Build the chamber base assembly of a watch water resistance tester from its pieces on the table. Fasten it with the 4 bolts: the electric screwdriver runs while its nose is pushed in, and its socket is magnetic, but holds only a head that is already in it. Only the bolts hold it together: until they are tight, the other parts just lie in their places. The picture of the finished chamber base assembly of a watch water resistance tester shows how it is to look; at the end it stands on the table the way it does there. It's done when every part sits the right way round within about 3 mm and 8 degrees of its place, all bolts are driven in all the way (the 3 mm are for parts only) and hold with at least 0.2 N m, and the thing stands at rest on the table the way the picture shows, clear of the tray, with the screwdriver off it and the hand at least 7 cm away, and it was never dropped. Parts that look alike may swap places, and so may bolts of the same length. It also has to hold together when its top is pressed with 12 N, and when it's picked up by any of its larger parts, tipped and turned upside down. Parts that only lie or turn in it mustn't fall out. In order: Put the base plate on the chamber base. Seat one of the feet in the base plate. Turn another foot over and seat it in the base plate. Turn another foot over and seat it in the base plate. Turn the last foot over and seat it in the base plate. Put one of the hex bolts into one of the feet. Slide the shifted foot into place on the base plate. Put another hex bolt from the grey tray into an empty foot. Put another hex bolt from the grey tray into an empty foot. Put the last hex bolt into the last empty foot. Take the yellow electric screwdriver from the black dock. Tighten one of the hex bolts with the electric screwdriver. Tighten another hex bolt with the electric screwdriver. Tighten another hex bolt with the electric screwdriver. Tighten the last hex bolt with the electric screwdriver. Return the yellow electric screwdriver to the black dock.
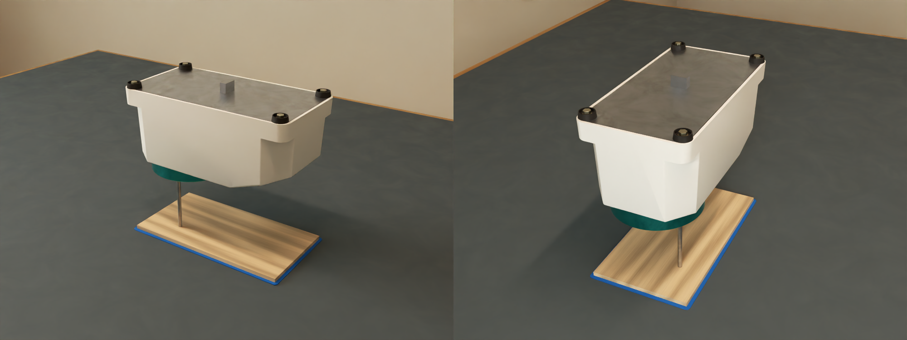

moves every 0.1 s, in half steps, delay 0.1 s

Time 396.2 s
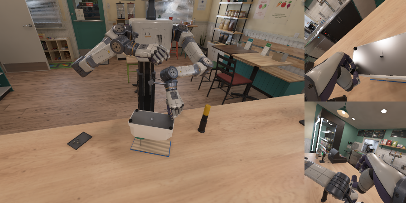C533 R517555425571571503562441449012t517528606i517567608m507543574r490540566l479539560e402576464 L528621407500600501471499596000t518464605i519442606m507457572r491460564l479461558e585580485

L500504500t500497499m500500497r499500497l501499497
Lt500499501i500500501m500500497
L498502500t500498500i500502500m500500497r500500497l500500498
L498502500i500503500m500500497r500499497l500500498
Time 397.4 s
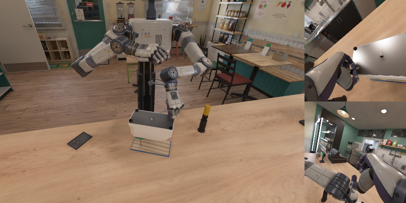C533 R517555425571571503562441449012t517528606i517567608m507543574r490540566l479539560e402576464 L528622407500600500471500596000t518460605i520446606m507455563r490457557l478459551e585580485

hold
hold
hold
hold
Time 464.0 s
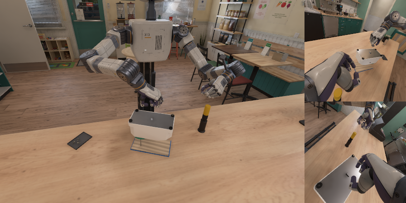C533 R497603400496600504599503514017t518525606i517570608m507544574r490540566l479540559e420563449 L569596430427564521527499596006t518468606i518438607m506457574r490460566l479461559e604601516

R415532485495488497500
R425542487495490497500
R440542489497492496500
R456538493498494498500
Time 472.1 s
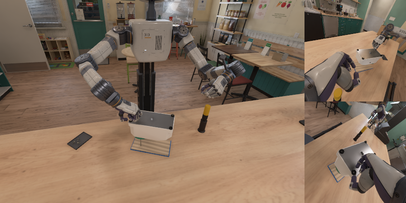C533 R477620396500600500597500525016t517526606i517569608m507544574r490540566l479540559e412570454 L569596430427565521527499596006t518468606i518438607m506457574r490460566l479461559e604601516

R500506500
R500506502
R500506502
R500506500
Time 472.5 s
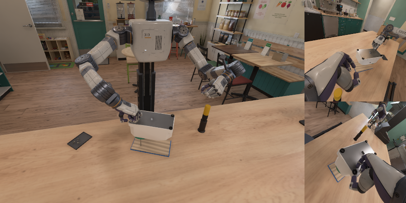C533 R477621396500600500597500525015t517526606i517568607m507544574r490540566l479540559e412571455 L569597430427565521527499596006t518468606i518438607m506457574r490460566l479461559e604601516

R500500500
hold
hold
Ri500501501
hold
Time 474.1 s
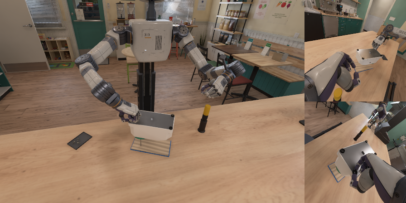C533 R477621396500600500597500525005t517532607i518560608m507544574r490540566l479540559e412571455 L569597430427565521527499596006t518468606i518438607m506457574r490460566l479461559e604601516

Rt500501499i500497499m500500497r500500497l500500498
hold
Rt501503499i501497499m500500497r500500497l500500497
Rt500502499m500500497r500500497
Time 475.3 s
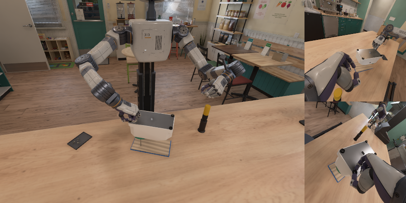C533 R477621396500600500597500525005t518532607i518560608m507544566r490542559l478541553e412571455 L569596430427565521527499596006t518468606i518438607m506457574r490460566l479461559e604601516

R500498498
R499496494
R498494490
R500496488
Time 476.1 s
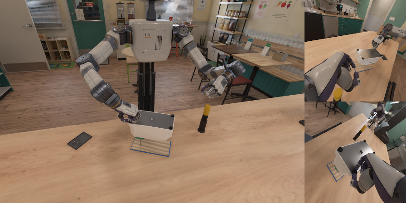C533 R477620393500600500597500525005t518532607i518560608m507544566r490542559l478541553e414570453 L569597430427565521527499596006t518468606i518438607m506457574r490460566l479461559e604601516

R500500500
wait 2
Rr500500501
R500504500t500501499 L500504500
R500508500 L500508500
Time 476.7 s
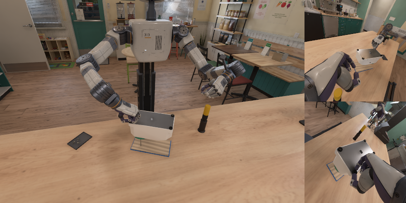C533 R477620393500600500597500525005t518532607i518560608m507544567r490542560l479541554e414570453 L569597430427565521527499596006t518468606i518438607m506457574r490460566l479461559e604601516

hold
Ri501497498
hold
hold
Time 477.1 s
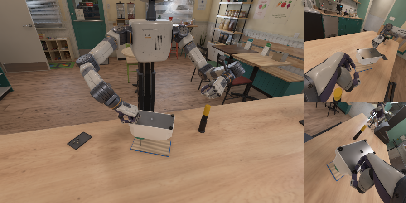C533 R477621393500600500597500525005t518532607i518560608m507544567r490542560l479541554e414570453 L569598430427564521527499596006t518468606i518438607m506457574r490460566l479461559e604602517

Rt500502499r500500499
hold
hold
Rm500500499l500500499
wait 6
Rt500501499i500498499
Rt500501500i500499500
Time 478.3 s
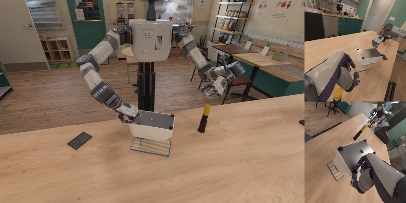C533 R477621393500600500597500525005t518532607i518560608m507544566r490542559l479541553e414570453 L569598430427565521527499596006t518468606i518438607m506457574r490460566l479461559e604602517

Rt500498500i500502500
Rt500496500i500504500
Rt499494499i499508499m500500501r500500501l500500501
Rt500495500i499508500m500500504r500500502l500498503
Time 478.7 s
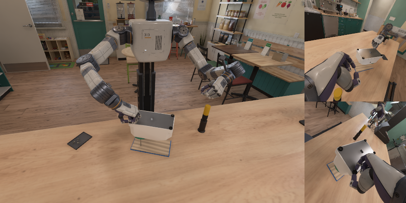C533 R477621393500600500597500525011t518528606i518564608m507544566r490542559l479541553e414570453 L569598430427565521527499596006t518468606i518438607m506457574r490460566l479461559e604602517

Rt500498500i499505500m500500506
Ri499501500m500500506r500500502l500498503
Rr500500502l501499502
Rr500500502
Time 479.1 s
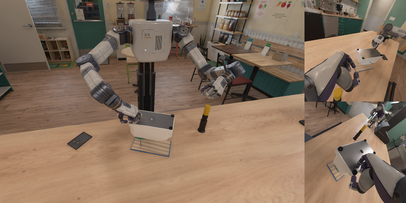C533 R477621393500600500597500525015t518526606i517568607m507544573r490542562l479538557e414570453 L569598430427565521527499596006t518468606i518438607m506457574r490460566l479461559e604602517

Ri500499500m499500501r500500502l500500502
Rr500500502
hold
Rr500499501l500501501
Rr500499501
hold
Rr500499501
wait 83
R500498500
R500494500
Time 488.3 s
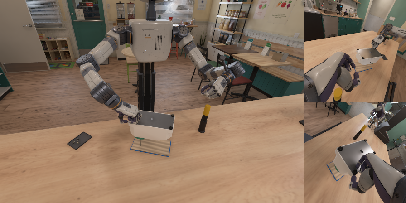C533 R477621393500600500597500525014t518526606i517568607m506544574r490540566l478539560e414570453 L569598430427565521527499596006t518468606i518438607m506457574r490460566l479461559e604602517

R500488500
R500480500
R500466500t500505500i501495500
R500454500
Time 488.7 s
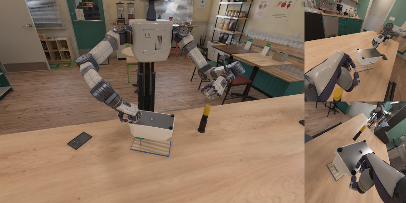C533 R477618393500600500597500525014t518526606i517567607m506544574r490540566l478539560e414569453 L569598430427565521527499596006t518468606i518438607m506457574r490460566l479461559e604602517

R498448502
R500448500t500502500i500498500
R500456500t500498500
R502466500t500500499i500497499m500500497r500500497l500500497
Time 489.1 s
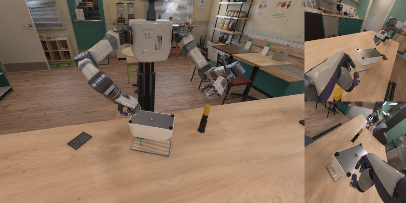C533 R477609393500600499597500524007t518531606i518563608m506544574r490540566l478539560e413566453 L569598430427564521527499596006t518468606i518438607m506457574r490460566l479461559e604602517

R500478500t500501499i500496499l501500497
Rm501500497r500500497
R500498500t500501501i500501501m500500502r500500502l500500502
Rt500500501m500500502r500500502l500500502
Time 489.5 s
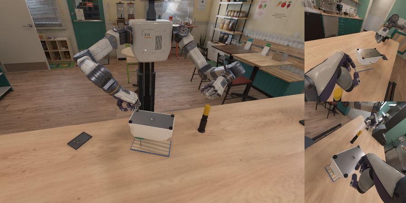C533 R477604393500600500597500525005t518532606i518560607m506543570r490540563l479539557e413564452 L569598430427565521527499596006t518468606i518438607m506457574r490460566l479461559e604602517

R500500500m500500502r500500502
Rm500500502r500500501l500500501
hold
B500499500
B500491500
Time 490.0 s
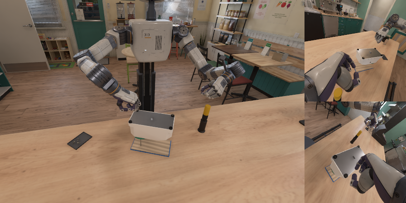C533 R477604393500600500597500525006t518532606i518562608m506543574r490540566l479539560e412564452 L569598430427564521527499596006t518468606i518438607m506457574r490460566l479461559e604602517

B500478500
B500463500
B500451500
B500443500
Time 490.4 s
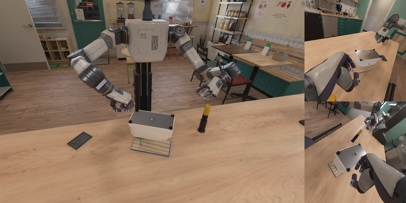C533 R464603390499600500597501525006t518532606i518562608m506543574r490540566l479539560e399564449 L556598427426564521527500596006t518468606i518438607m506457574r490460566l479461559e591602513

B500440500
B500442500
B500448500
B500458500
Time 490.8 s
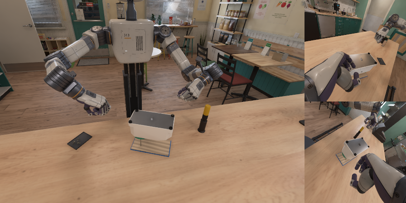C533 R441604384500600500597500524006t518532606i518562608m506543574r490540566l479539560e380564444 L533597421427565521527499596006t518468606i518438607m506457574r490460566l479461559e572602508

B500471500
B500486500
hold
hold
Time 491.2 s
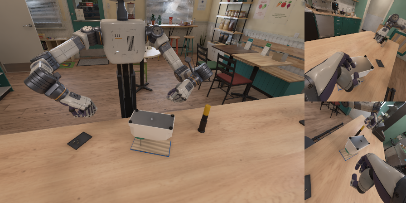C533 R431604382500600500597500524006t518532606i518562608m506543574r490540566l479539560e367564441 L523597418427565521527499596006t518468606i518438607m506457574r490460566l479461559e559602505

hold
hold
hold
hold
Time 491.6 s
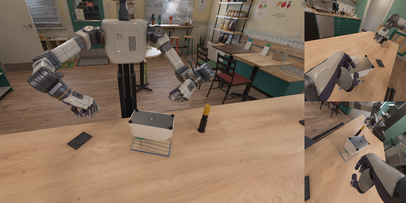C533 R432604382500600500597500525006t518532606i518562608m506543574r490540566l479539560e368564441 L524597418427565521527499596006t518468606i518438607m506457574r490460566l479461559e559602505

hold
hold
hold
hold
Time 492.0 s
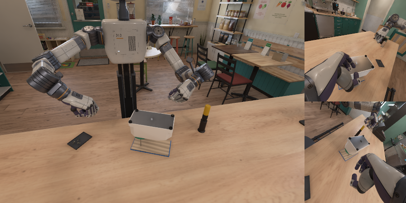C533 R432604382500600500597500525006t518532606i518562608m506543574r490540566l479539560e367564441 L524598419427564521527499596006t518468606i518438607m506457574r490460566l479461559e559602505

hold
hold
hold
hold
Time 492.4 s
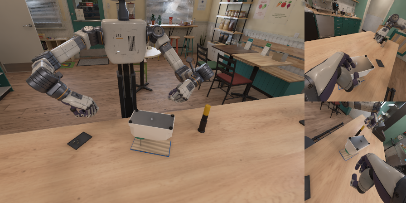C533 R432604382500600500597500525006t518532606i518562608m506543574r490540566l479539560e367564441 L524598418427565521527499596006t518468606i518438607m506457574r490460566l479461559e559602505

hold
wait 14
Lt499504500i499496500
R494506503500502500500 L492502501498500500500
R489516506500506500500 L480502501496500499500
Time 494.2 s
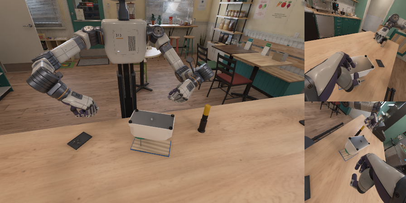C533 R432604382500600500597500524006t518532606i518562608m506543574r490540566l479539560e367564441 L524598418427565521527500596009t517470606i518436607m506457574r490460566l479461559e559602505

R477530510500512500500 L462506504491500497500
R466542514500516500500 L446510504489500498500t500501500
R454558519500522500500 L426512508486500498500
R447570523500528500500 L412514510481500497500
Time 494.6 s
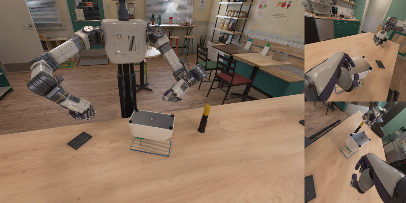C533 R425613385499600500599501513006t518532606i518562608m506543574r490540566l479539560e359568447 L513600419428567516527507596012t517473606i517434608m506457574r490460566l479461559e555607508

R439578526500532500500 L401516512479500495500
R436582528500532500500 L396516510477500496500
R436584528500532500500e440512556 L394516511477500497500
R437586526500532500500 L395518513477500497500
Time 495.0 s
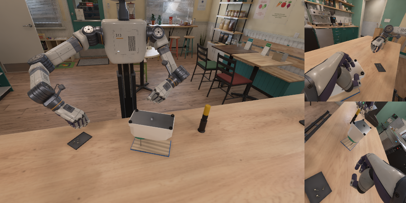C533 R412630391499600500599501489006t518532606i518562608m506543574r490540566l479539560e346573458 L491603421430571505528521594013t517473606i517434608m506457574r490460566l479461559e545614512

R437584526500532500500 L397518512477500496500
R438582528500534498500 L397518512475498496500
R440580528500532500500 L397520512475498496500
R443576525498528500500 L401524512477500496500e464514518
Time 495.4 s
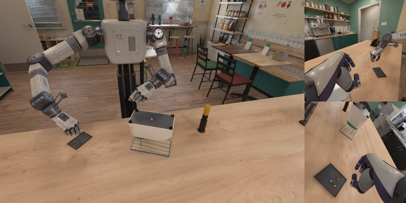C533 R400645396500600500595500469006t518532606i518562608m506543574r490540566l479539560e339574466 L472607423432573493528534590013t517473606i517434608m506457574r490460566l479461559e537620515

R453570522498524500500 L414534509477500496500e490504516
R464562518500520500500 L432548507477500497500e499506520
R478550512500514500500 L452564505477500497500
R485536506500508500500 L468574505479500497500
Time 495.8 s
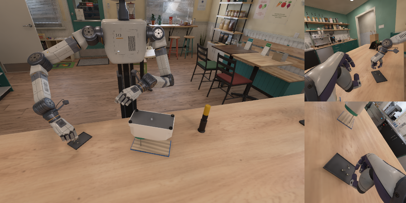C533 R391660400500600500588500453006t518532606i518562608m506543574r490540566l479539560e335576474 L454617424434573480530550582013t517473606i517434608m506457574r490460566l479461559e532623520

R492524503 L483574505481498497500
R496514501 L494568503485498496500
R500506498 L500552502489500498500
R502502500 L502536500492500499500
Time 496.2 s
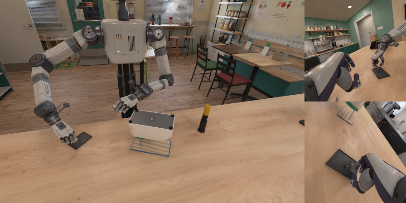C533 R389664400500600500587500452006t518532606i518562608m506543574r490540566l479539560e335578474 L452630425436572472531558576013t517473606i517434608m506457574r490460566l479461559e533624525

L502518500
hold
hold
hold
hold
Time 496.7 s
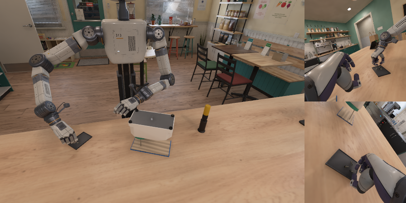C533 R390664401500600500588500452006t518532606i518562608m506543574r490540566l479539560e335578474 L452633425436571470531559575013t517473606i517434608m506457574r490460566l479461559e534623525

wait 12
R502504498
R503506495
R505506495
R505506495
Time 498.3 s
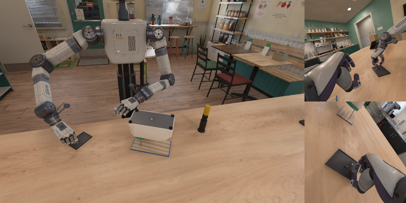C533 R390665400500600500588500452006t518532606i518562608m506543574r490540566l479539560e336579474 L452633425436571470531559575013t517473606i517434608m506457574r490460566l479461559e534623525

R505508495
R505506495
R504504497
hold
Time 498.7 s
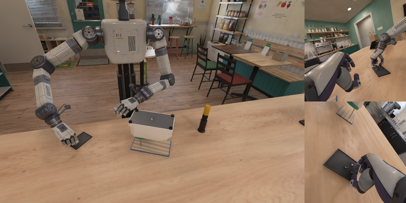C533 R391666399500600500588500452006t518532606i518562608m506543574r490540566l479539560e337580473 L452633425436571470531559575013t517473606i517434608m506457574r490460566l479461559e534623525

hold
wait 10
R500502500
R500506500
R500508500
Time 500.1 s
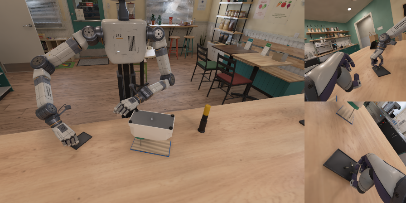C533 R391666399500600500588500452006t518532606i518562608m506543574r490540566l479539560e338581473 L452633425436571470531559575013t517473606i517434608m506457574r490460566l479461559e534623525

R500510500498500502500
R500510500
R500510500500500500500
R500508500
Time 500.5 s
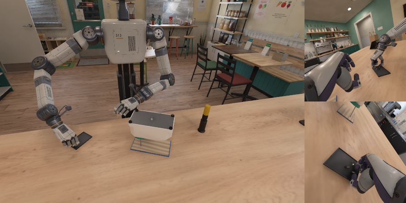C533 R391668399499600499588501452006t518532606i518562608m506543574r490540566l479539560e338582473 L452633425436571470531559575013t517473606i517434608m506457574r490460566l479461559e534623525

R500506500
R500506502
R500508502
R500500500
Ri499501500
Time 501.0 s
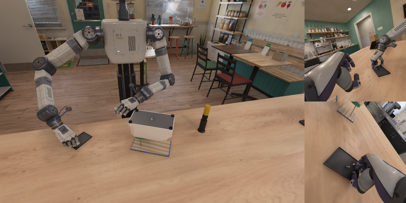C533 R391669399499600499587500452005t517532606i518562608m506543574r490540566l479539560e339582473 L452632425436571470531559575013t517473606i517434608m506457574r490460566l479461559e534623525

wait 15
Rt500499500
hold
hold
hold
Rt500500501
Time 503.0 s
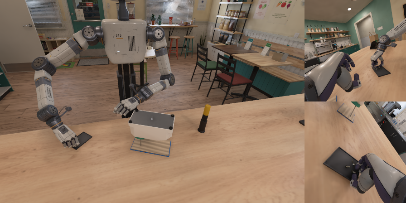C533 R391669399499600499588500452006t518532607i518563608m506543574r490540566l479539560e338582473 L452633425436571470531559575013t517473606i517434608m506457574r490460566l479461559e534623525

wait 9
Rt500501499i500499499
R500502502t500504498i500496498m500500498r500501498l500500498
Rt500506497i501494497m500500497r500500497l501500497
R500500500i501495498m500500497r500500497
Rt501504499m500500497r500500497l501501497
R500500500i500498500m500500497r500500497
